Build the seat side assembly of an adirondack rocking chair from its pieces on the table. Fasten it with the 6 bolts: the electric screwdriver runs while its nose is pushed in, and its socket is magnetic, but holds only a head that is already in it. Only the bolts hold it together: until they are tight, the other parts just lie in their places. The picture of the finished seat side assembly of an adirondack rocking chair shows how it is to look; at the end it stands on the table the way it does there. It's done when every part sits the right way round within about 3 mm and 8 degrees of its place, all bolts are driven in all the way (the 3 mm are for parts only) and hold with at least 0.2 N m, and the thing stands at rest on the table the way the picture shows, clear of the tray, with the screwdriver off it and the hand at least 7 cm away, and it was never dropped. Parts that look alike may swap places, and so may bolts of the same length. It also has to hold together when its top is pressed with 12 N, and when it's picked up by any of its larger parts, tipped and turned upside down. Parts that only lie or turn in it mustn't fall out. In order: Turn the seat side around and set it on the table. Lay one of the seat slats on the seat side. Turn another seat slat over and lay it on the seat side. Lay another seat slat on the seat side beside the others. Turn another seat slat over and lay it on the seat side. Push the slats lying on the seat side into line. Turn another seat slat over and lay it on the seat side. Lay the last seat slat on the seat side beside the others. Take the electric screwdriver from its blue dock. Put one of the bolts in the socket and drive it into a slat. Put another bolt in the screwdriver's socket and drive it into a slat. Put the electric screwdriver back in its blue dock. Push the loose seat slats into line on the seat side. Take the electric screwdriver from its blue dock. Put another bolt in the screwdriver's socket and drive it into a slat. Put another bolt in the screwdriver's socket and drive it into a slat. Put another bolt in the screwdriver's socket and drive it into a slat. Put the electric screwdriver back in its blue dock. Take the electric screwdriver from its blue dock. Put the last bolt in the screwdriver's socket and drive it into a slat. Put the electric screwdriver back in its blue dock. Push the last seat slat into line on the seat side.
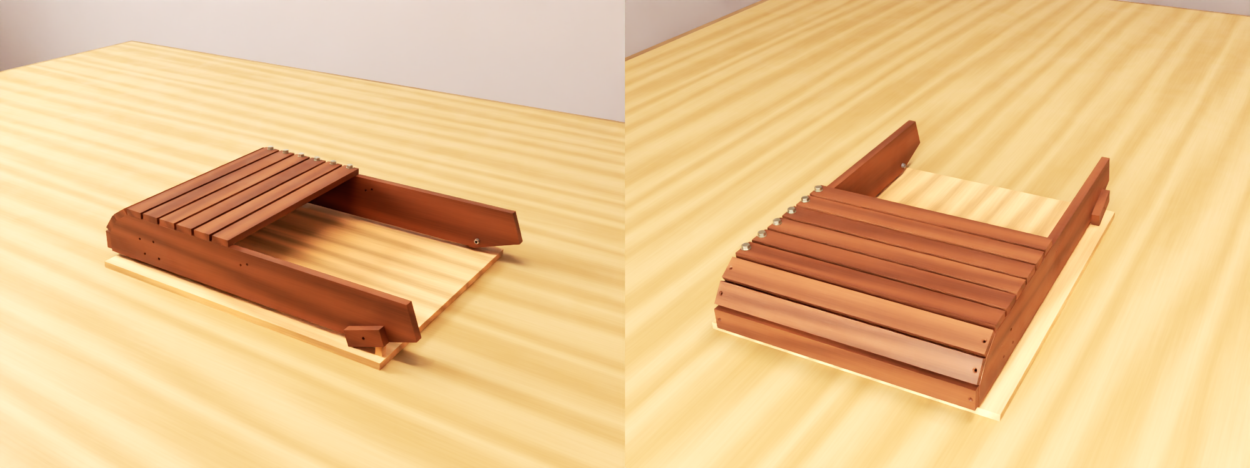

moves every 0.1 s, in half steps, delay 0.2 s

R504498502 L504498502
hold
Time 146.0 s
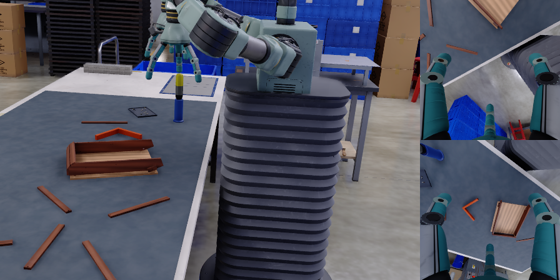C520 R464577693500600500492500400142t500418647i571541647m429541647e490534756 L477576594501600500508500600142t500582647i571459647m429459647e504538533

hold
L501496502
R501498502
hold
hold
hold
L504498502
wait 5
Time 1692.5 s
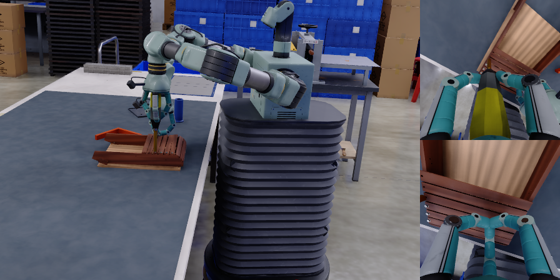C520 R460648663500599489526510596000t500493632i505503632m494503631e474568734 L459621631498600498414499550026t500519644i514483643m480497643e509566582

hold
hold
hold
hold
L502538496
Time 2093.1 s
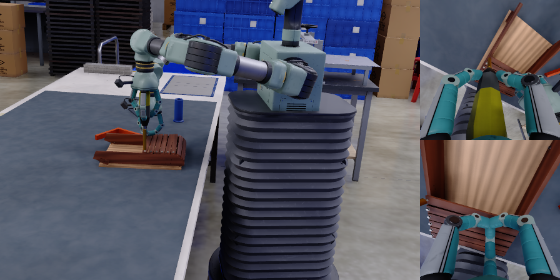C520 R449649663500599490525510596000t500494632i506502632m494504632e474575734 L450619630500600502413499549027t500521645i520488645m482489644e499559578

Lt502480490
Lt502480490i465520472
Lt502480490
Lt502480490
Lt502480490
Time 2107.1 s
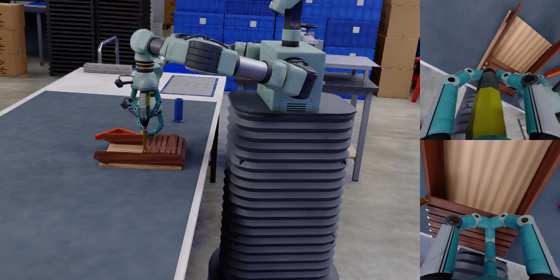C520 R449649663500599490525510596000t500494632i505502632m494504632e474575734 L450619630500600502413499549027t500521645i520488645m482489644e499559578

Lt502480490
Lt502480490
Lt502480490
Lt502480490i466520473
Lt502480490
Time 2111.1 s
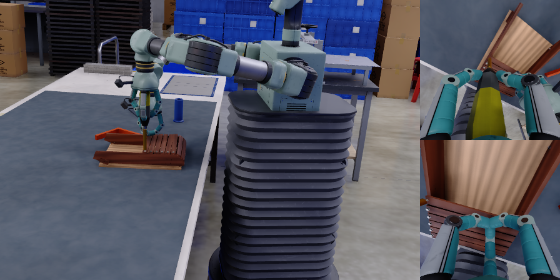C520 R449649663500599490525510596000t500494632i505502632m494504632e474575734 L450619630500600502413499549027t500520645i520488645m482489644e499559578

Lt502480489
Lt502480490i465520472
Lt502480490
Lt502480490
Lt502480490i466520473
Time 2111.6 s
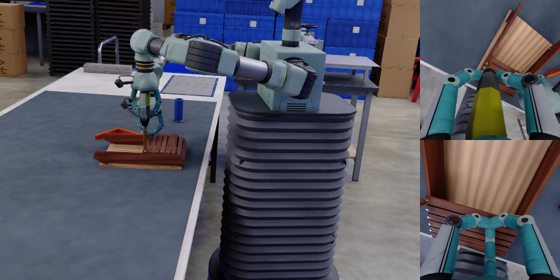C520 R449649663500599490525510596000t500494632i505502632m494504632e474575734 L450619630500600502413499549027t500520645i519488645m482489644e499559578

Lt502480490
Lt502480490
Lt502480490
Lt502480490
Lt502480490
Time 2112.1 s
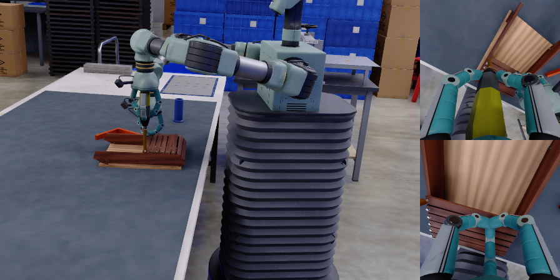C520 R449649663500599490525510596000t500494632i506502632m494504632e474575733 L450619630500600502413499549027t500520645i520488645m482489644e499559578

Lt502480490
Lt502480490
Lt502480490
Lt502480490
Lt502480490
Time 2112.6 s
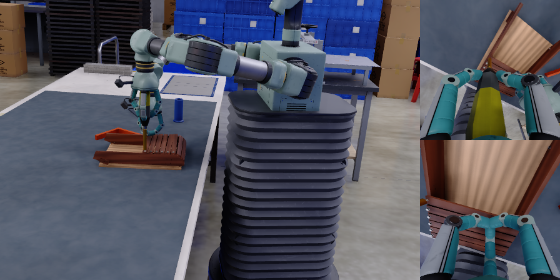C520 R449649663500599490525510596000t500494632i505502632m494504632e474575733 L450619630500600502413499549027t500520645i520488645m482489644e499559578

Lt502480490
Lt502480490
Lt502480490
Lt502480490
Lt502480490
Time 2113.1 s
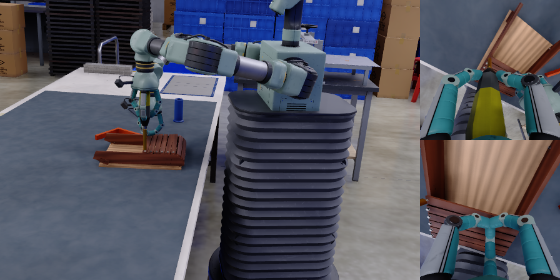C520 R449649663500599490525510596000t500494632i506502632m494504632e474575734 L450619630500600502413499549027t500520645i520488645m482489644e499559578

Lt502480490
Lt502480490
Lt502480490
Lt502480490
Lt502480490
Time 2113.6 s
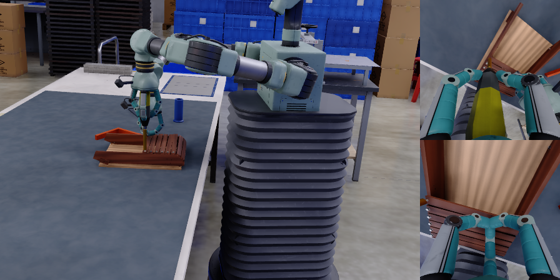C520 R449649663500599490525510596000t500494632i505502632m494504632e474575734 L450619630500600502413499549027t500520645i520488645m482489644e499559578

Lt502480490
Lt502480490
Lt502480490
Lt502480490
Lt502480490
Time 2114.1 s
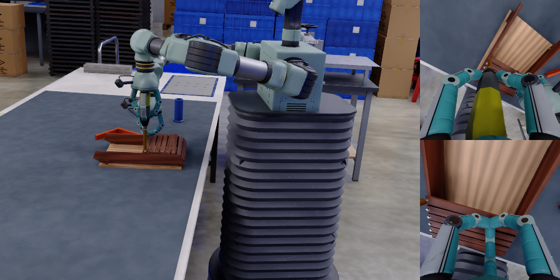C520 R449649663500599490525510596000t500494632i505502632m494504632e474575734 L450619630500600502413499549027t500520645i520488645m482489644e499559578

Lt502480490
Lt502480490
Lt502480490
Lt502480490
Lt502480490
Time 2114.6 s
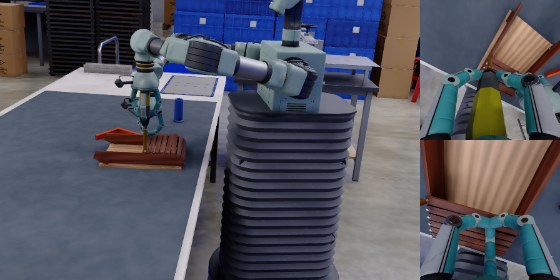C520 R449649663500599490525510596000t500494632i505502632m494504632e474575734 L450619630500600502413499549027t500520645i520488645m482489644e499559578

Lt502480490
Lt502480490
Lt502480490
Lt502480490
Lt502480490
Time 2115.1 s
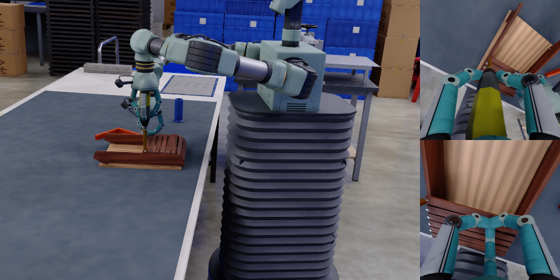C520 R449649663500599490525510596000t500494632i505502632m494504632e474575734 L450619630500600502413499549027t500520645i520488645m482489644e499559578

Lt502480490
Lt502480490
Lt502480490
Lt502480490
Lt502480490
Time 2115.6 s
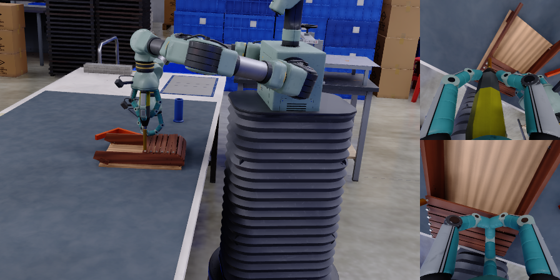C520 R449649663500599490525510596000t500494632i505502632m494504632e474575734 L450619630500600502413499549027t500520645i520488645m482489644e499559578

Lt502480490
Lt502480490
Lt502480490
L503496500t502480490
L503494500t502480490
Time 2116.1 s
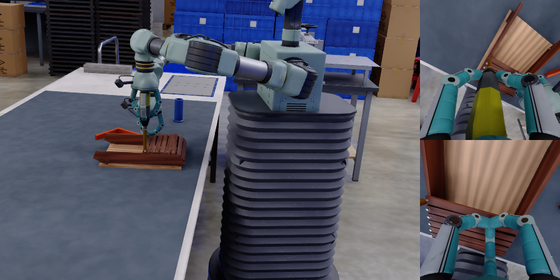C520 R449649663500599490525510596000t500494632i505502632m494504632e474575734 L450619630500600502413499549027t500520645i520488645m482489644e499559578

L503492500t502480490
L503490500t502480489i465520472
Lt502480490
Lt502480489
Lt502480490
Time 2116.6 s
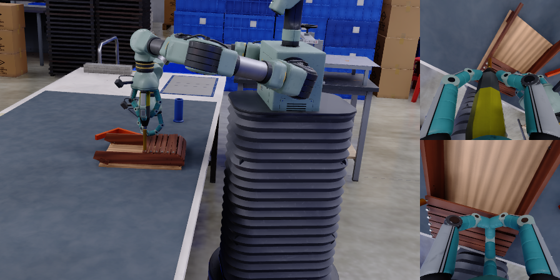C520 R449649663500599490525510596000t500494632i505502632m494504632e474575734 L450619630500600502413499549027t500520645i519488645m482489644e499559578

Lt502480490
L501496502t502480490
L501498502t502480490
Lt502480490i465520473
L504498502t502480490
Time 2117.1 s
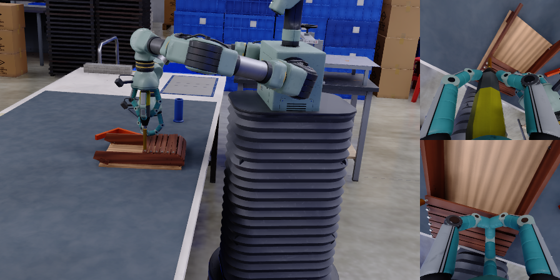C520 R449649663500599490525510596000t500494632i506502632m494504632e474575734 L450619630500600502413499549027t500520645i519488645m482489644e499559578

Lt502480490i466520473
Lt502481490
Lt502481490
Lt502481490
Lt502480490i465520472
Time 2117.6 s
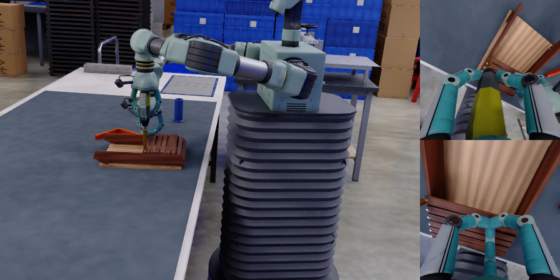C520 R449649663500599490525510596000t500494632i505502632m494504632e474575734 L450619630500600502413499549027t500520645i520488645m482489644e499559578

Lt502480490
Lt502480489
Lt502480490i466520473
Lt502481490
Lt502480489i465520472
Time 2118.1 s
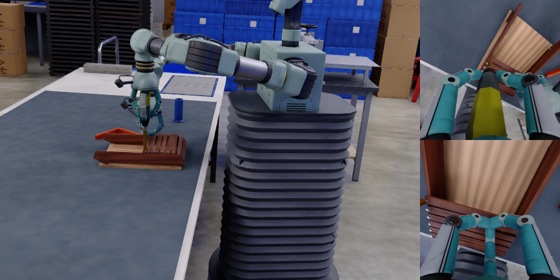C520 R449649663500599490525510596000t500494632i505502632m494504632e474575734 L450619630500600502413499549027t500520645i519488645m482489644e499559578

Lt502480489
Lt502480489
Lt502480490
Lt502480490
Lt502480490
Lt502480490
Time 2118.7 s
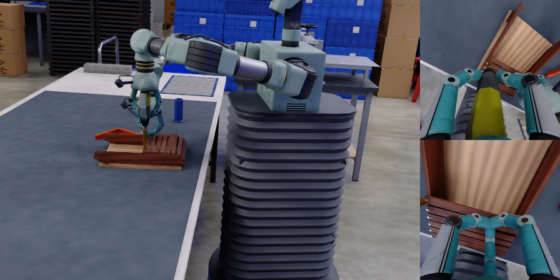C520 R449649663500599490525510596000t500494632i505502632m494504632e474575734 L450619630500600502413499549027t500520645i519488645m482489644e499559578

Lt502480490
Lt502480490i466520473
Lt502480490
Lt502481490
Lt502481490
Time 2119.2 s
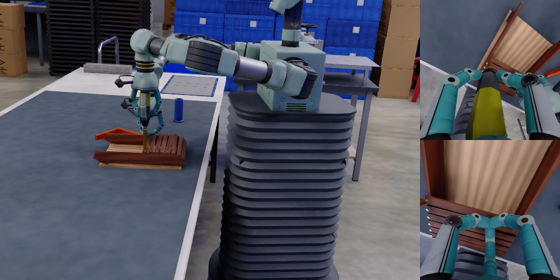C520 R449649663500599490525510596000t500494632i505502632m494504632e474575734 L450619630500600502413499549027t500520645i519488645m482489644e499559578

Lt502481490
Lt502480489i465520472
Lt502480489
Lt502480489
Lt502480490
Lt502480490
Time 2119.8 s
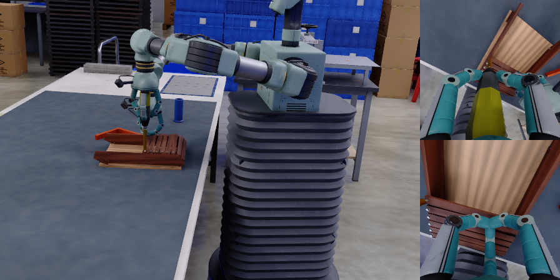C520 R449649663500599490525510596000t500494632i505502632m494504632e474575734 L450619630500600502413499549027t500520645i519488645m482489644e499559578

Lt502480490
Lt502480490
Lt502480490i466520473
Lt502480490
Lt502481490
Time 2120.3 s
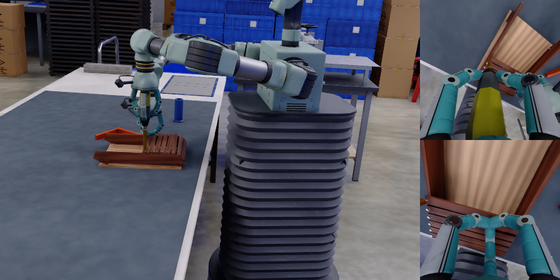C520 R449649663500599490525510596000t500494632i505502632m494504632e474575734 L450619630500600502413499549027t500520645i519488645m482489644e499559578

Lt502481490
Lt502481490
Lt502480489i465520472
Lt502480489
Lt502480489
Lt502480490
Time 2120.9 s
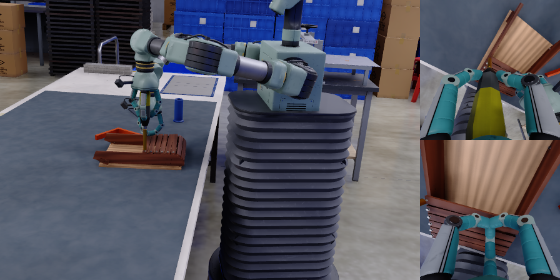C520 R449649663500599490525510596000t500494632i506502632m494504632e474575734 L450619630500600502413499549027t500520645i519488645m482489644e499559578

Lt502480490
Lt502480490
Lt502480490
Lt502480490i466520473
Lt502480490
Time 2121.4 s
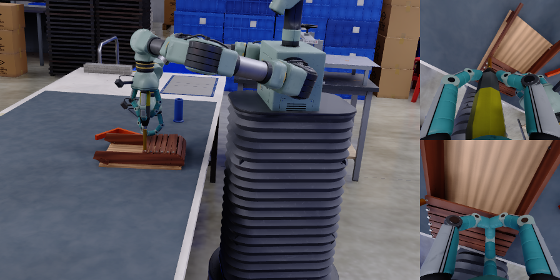C520 R449649663500599490525510596000t500494632i505502632m494504632e474575734 L450619630500600502413499549027t500520645i519488645m482489644e499559578

Lt502481490
Lt502481490
Lt502481490
Lt502480489i465520472
Lt502480489
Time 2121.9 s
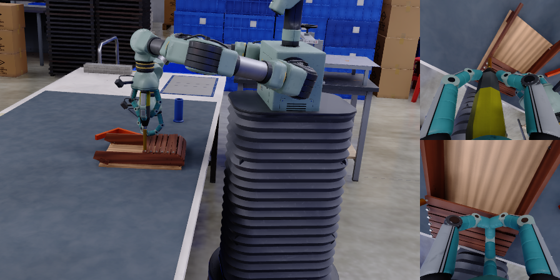C520 R449649663500599490525510596000t500494632i505502632m494504632e474575734 L450619630500600502413499549027t500520645i520488645m482489644e499559578

Lt502480489
Lt502480490
Lt502480490
Lt502480490
Lt502480490i466520473
Lt502480490
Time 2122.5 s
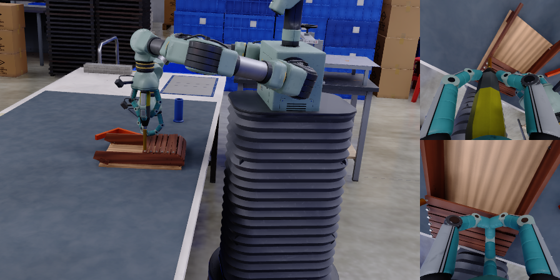C520 R449649663500599490525510596000t500494632i505502632m494504632e474575734 L450619630500600502413499549027t500520645i519488645m482489644e499559578

Lt502480490
Lt502481490
Lt502481490
Lt502481490
L501492502t502481489i465520472
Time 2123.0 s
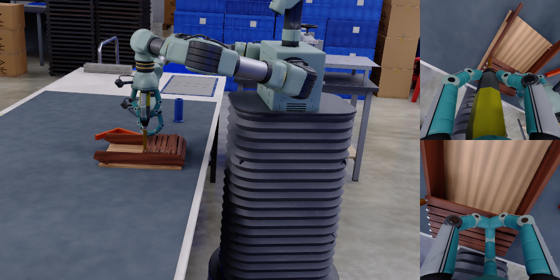C520 R449649663500599490525510596000t500494632i505502632m494504632e474575734 L450619630500600502413499549027t500520645i519488645m482489644e499559578

L501490502t502480489
L503490503t502480489
Lt502480490i464521471
Lt502480489m528510483
L503496503t502480489
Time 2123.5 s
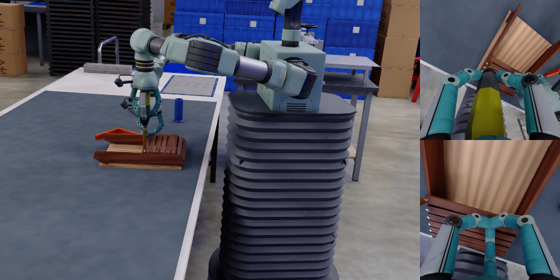C520 R449649663500599490525510596000t500494632i505502632m494504632e474575734 L450618630500600502413499549027t500520644i519488645m482489644e499558578

L503498503t502480489i465520472
Lt502480489
L501500502t502480489
Lt502480489i465521471
L503498500t502480489
